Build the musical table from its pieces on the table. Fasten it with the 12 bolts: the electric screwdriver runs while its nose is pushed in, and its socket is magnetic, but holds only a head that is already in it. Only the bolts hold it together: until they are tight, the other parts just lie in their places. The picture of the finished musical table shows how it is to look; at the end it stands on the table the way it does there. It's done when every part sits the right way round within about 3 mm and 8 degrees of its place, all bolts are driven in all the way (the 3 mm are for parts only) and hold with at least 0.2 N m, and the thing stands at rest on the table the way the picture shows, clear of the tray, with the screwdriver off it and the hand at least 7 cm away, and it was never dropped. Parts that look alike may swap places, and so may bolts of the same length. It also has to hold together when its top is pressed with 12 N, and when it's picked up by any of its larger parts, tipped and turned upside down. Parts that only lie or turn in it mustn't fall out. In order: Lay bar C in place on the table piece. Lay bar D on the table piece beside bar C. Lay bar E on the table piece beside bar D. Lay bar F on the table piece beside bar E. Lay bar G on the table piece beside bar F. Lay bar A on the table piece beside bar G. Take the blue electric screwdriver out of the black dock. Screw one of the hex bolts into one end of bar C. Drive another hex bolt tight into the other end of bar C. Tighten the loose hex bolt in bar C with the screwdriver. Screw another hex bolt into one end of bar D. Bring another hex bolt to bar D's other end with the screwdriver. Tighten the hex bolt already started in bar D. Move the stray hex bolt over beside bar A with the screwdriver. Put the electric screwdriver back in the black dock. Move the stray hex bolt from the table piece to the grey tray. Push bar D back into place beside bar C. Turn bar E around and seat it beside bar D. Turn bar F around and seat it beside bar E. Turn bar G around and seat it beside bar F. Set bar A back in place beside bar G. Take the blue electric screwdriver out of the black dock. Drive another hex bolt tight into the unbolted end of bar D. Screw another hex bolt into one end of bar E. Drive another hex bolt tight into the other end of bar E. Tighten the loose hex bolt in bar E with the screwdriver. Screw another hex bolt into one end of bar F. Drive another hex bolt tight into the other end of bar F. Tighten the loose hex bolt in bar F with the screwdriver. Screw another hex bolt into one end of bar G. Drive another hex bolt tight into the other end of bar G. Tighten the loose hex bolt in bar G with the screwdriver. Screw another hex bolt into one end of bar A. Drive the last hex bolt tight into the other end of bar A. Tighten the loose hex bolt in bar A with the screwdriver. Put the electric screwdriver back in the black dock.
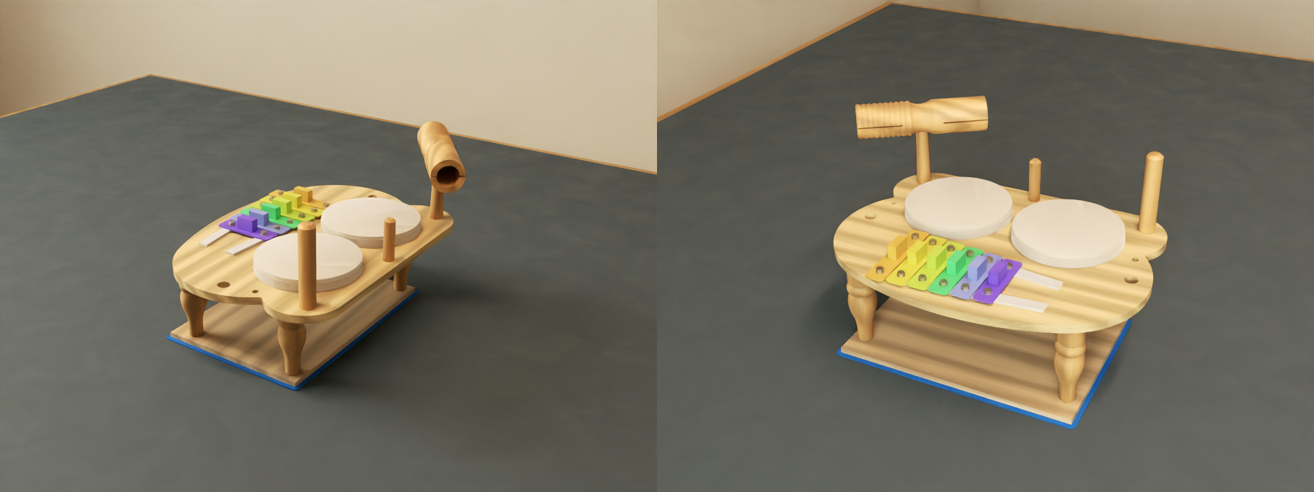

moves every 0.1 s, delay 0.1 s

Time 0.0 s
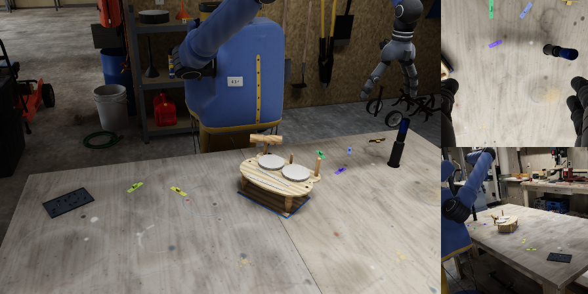C530 R642612539500600500597500523152t500408677i515590678m485590678e532525540

R499499501
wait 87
R500499501
hold
hold
hold
Re501498496
hold
Re501497494
hold
R500499501e501496494
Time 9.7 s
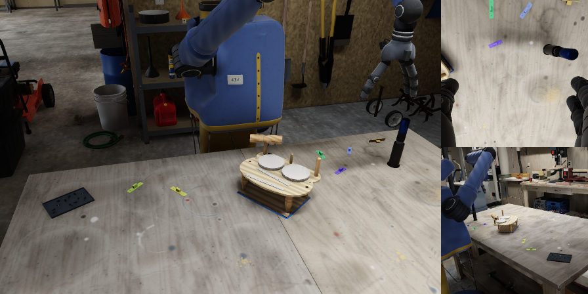C530 R642612539500600500597500523152t500408677i515590678m485590678e533524539

hold
Re501495492
Re501495491
hold
Re501495492
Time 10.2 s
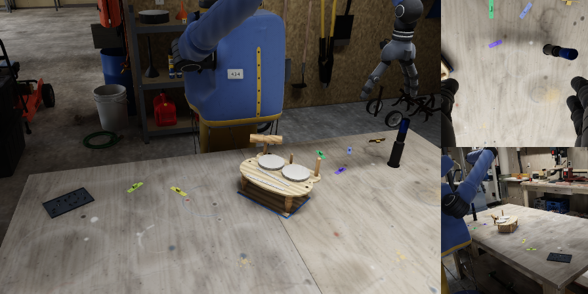C530 R642612539500600500597500523152t500408677i515590678m485590678e533520536

Re501493491
R499498501e501491490
Re502494491
Re502494492
Re502493492
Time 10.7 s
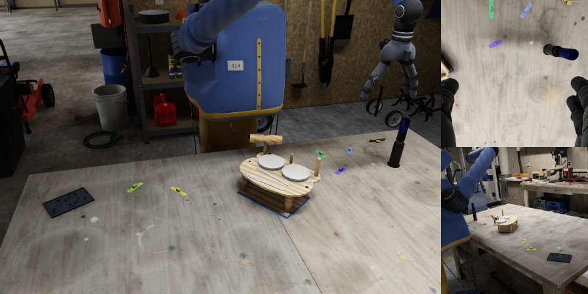C530 R642612539500600500597500523152t500408677i515590678m485590678e533516532

R500499501e502493491
Re502493492
Re502492492
Re502492492
Re502492492
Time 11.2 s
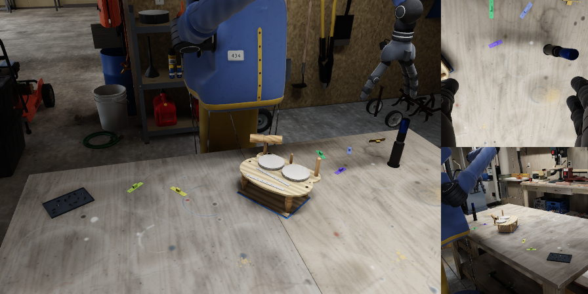C530 R642612539500600500597500523152t500408677i515590678m485590678e534512528

Re503492492
Re503492492
Re503491492
Re503491492
Re503492492
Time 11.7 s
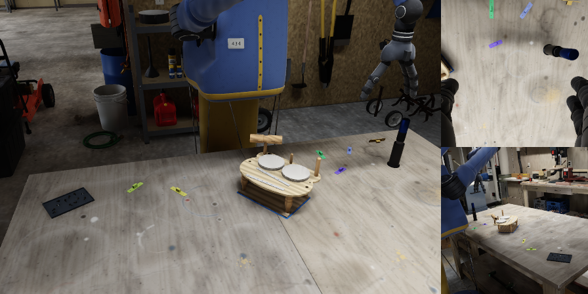C530 R642612539500600500597500523152t500408677i515590678m485590678e536505524

Re503491492
Re503491493
Re504492493
Re504492493
Re503492493
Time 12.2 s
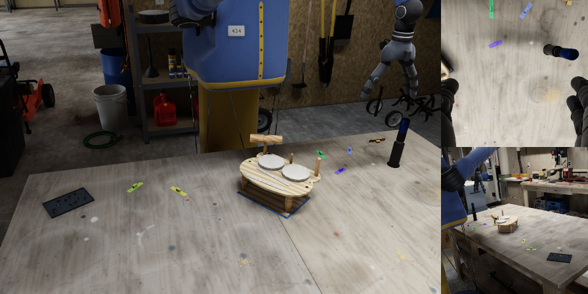C530 R642612539500600500597500523152t500408677i515590678m485590678e537501522

Re503492493
Re504492494
Re504492494
Re504492495
Re503493495
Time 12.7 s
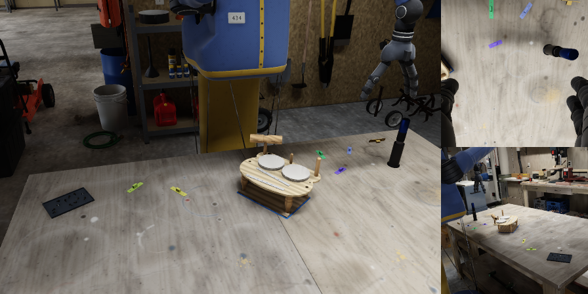C530 R642612539500600501597500523152t500408677i515590678m485590678e539496519

Re503494495
hold
Re503494497
Re503493497
hold
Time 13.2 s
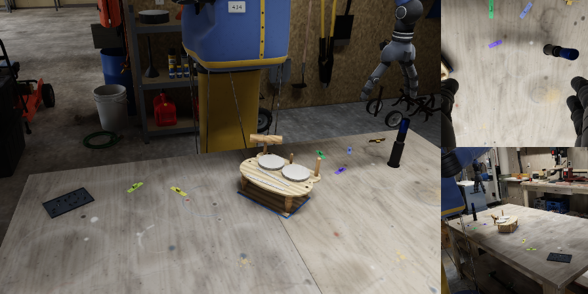C530 R642612539500600500597500523152t500408677i515590678m485590678e541491518

R499499502e503496496
R499498501e503494496
hold
Re503497497
hold
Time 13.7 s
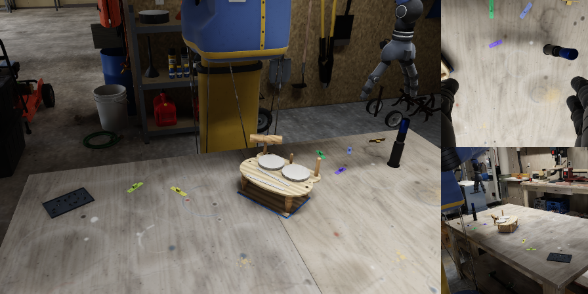C530 R642612539500600500597500523152t500408677i515590678m485590678e542488517

Re502495497
hold
hold
Re502499498
hold
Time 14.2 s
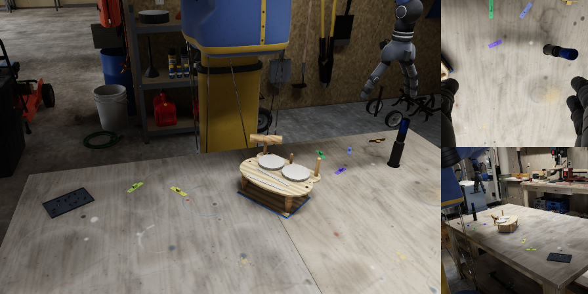C530 R642612539500600500597500523152t500408677i515590678m485590678e543487517

hold
R499499502
hold
hold
hold
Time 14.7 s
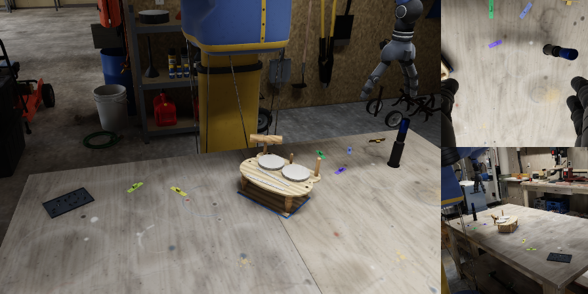C530 R642612539500600500597500523152t500408677i515590678m485590678e543486517

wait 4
B500501500
B499506500
B496513500
R502499502 B494521500
B492530500
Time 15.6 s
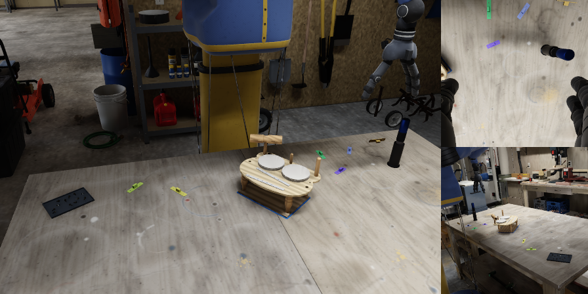C530 R646612541500600501597499523152t500408677i515590678m485590678e548486519

B490538500
B488544499
B486550499
B485554500
B485558500
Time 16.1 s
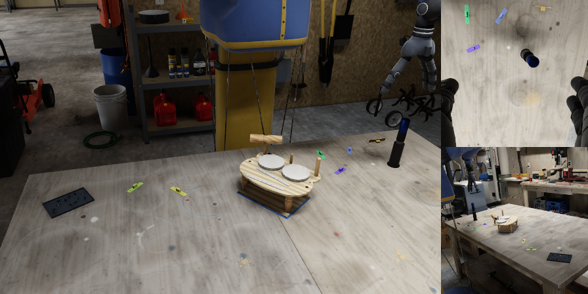C530 R667612552500600500597500523152t500408677i515590678m485590678e566486529

B484562500
B483563500
B483562500
B483562500
B484560500
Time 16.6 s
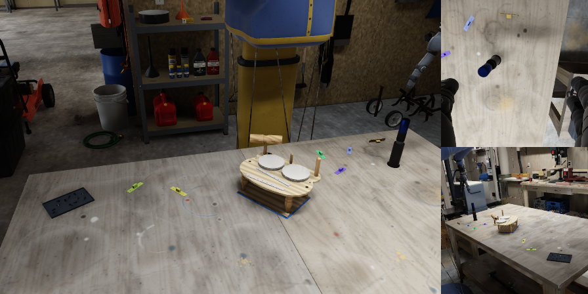C530 R698612569500600500597500523152t500408677i515590678m485590678e595486545

B485556500
B486552500
B488547499
B490540499
B491533500
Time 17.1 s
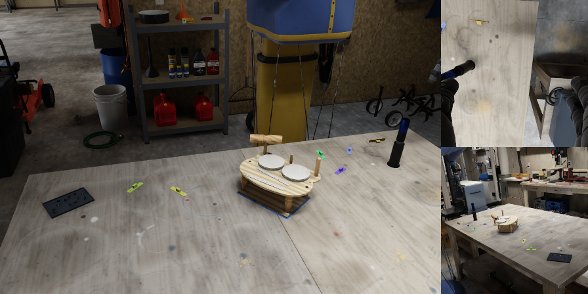C530 R724612582500600500597500523152t500408677i515590678m485590678e622486559

B493525500
B496516500
B498508500
hold
hold
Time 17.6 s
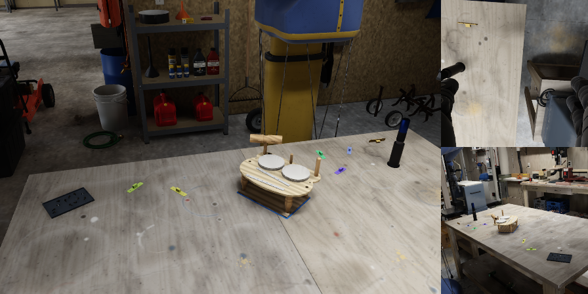C530 R733612587500600500597500523152t500408677i515590678m485590678e633485565

hold
hold
hold
hold
hold
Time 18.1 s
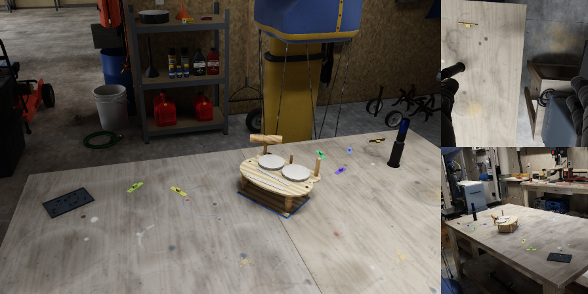C530 R732612587500600500597500523152t500408677i515590678m485590678e633486565

hold
hold
hold
hold
hold
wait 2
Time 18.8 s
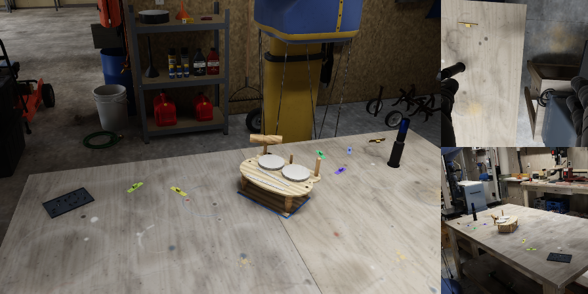C530 R732612587500600500597500523152t500408677i515590678m485590678e633486565

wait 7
Rt500501500i500499500m500499500
R498493501t500509500i500491500m500491500
R495484501t500512500i500488500m500488500
R486491503500501500500t500511499i500489499m500489499
R474511506500502500500t500508499i500490499m500490499
R468528506500503500500t500507500i500489500m500489500
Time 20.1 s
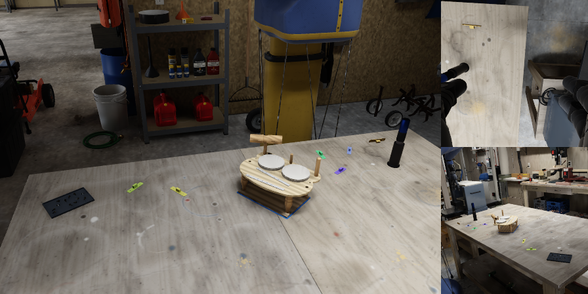C530 R728609588500600500598500522133t500421677i515577678m485577678e630483564

R468536504500504500500t500506500i500488500m500488500e483522484
R468540505500505500500t500506500i500488500m500488500
R469539506500506500500t500507500i500488500m500488500
R469539506500506500500t500508500i500488500m500488500e484528486
R471538505500506500500t500508500i500488500m500488500
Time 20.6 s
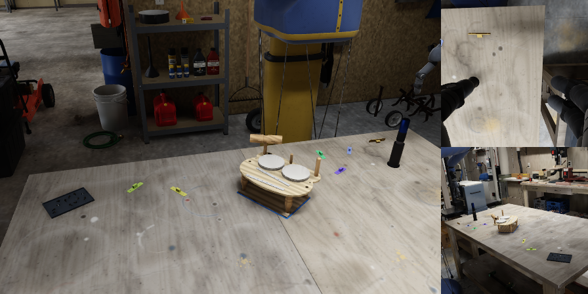C530 R711630590500600500599500513105t500431677i515559678m485559678e621496555

R471540506500506500500t500509500i500488498m500488498
R470542507500506500500t500509500i500488493m500488493e485531490
R469542507500506500500t500510500i500488488m500488488
R470540506500506500500t500510500i500487485m500487485
R470540507500506500500t500510498i500489489m500489489e485530493
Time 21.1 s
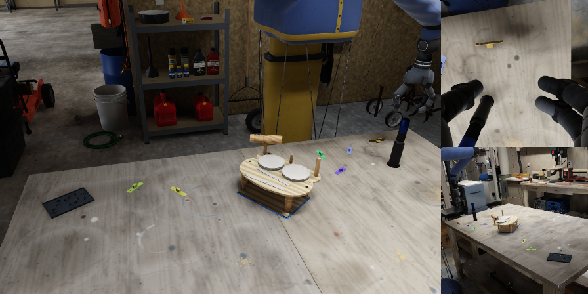C530 R694653593500600500600500501071t500445677i515539669m485539669e612511549

R468540507500505500500t500512491i500490494m500490494
R472536506500504500500t500512485i500491498m500491498
R477532506500503500500t500511484i500494499m500494499
R483528505t500510490i500495500m500495500e493521499
R492522504500501500500t500508496i500496500m500496500
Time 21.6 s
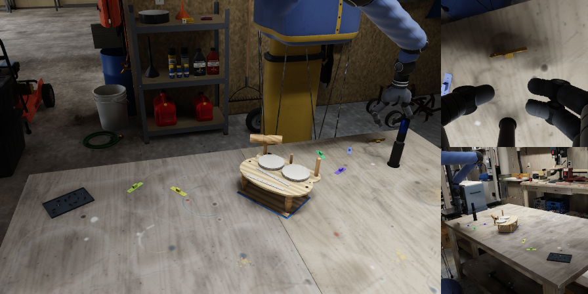C530 R679674596500600500600500493039t500464661i515525660m485525660e604528546

R497513503t500507499
R500505502t500506500
Rt500506500
Rt500503500i500499500m500499500
Rt500504498i500496498m500496498
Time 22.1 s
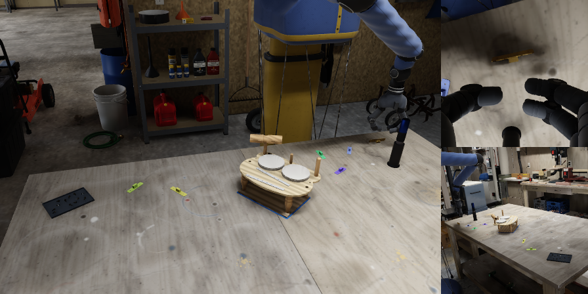C530 R677679596500600500600500492025t500475658i515522660m485522660e603532546

Rt500507497i500494497m500494497
Rt500501500i500501500m500501500
Rt500499502
hold
hold
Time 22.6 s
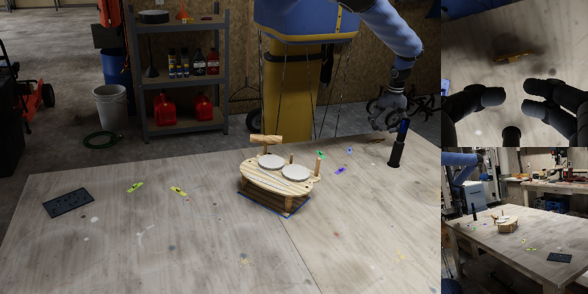C530 R678679596500600500600500492021t500477658i515521659m485521659e603532546

hold
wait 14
R500503503t500496500i500504500m500504500
R500513506
R501524508
R501531509e508524507
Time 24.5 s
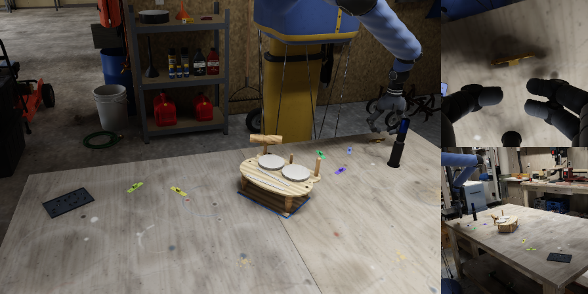C530 R677683598500600501600500492029t500474659i515525660m485525660e604535546

R501531508
R501524504499500500500
R500515503
R501505501
hold
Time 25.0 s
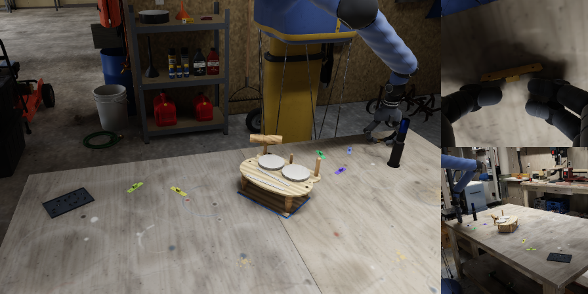C530 R678696600500600500600500492030t500473659i515525660m485525660e607545549

hold
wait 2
R500500501
R500501502
R501501502
R501500501
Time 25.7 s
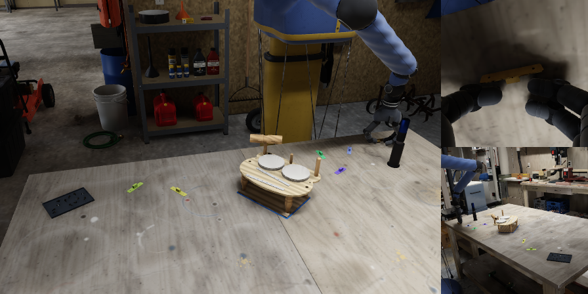C530 R678697600500600500600500492030t500473659i515525660m485525660e607546549

R500500501
R500500500
R500501500
hold
R501501501
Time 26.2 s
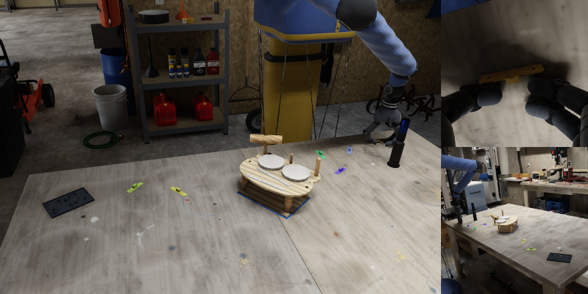C530 R678697600500600500600500492030t500473659i515525660m485525660e606547550

R501501501
hold
R500500501
R500501501
R500501501
R501499501i500500501m500500501
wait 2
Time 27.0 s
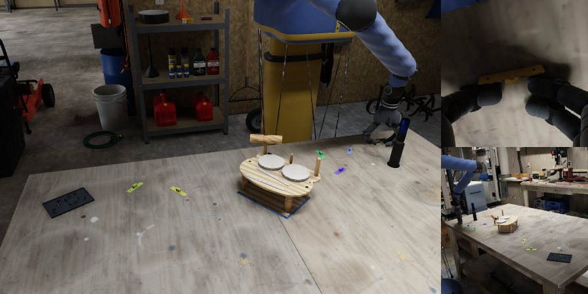C530 R678698600500600500600500492030t500473658i515525660m485525660e607547550

R500499501
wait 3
R501498501
R501495501i500501500m500501500
R501495502
R500498504
R500500506i500500499m500500499
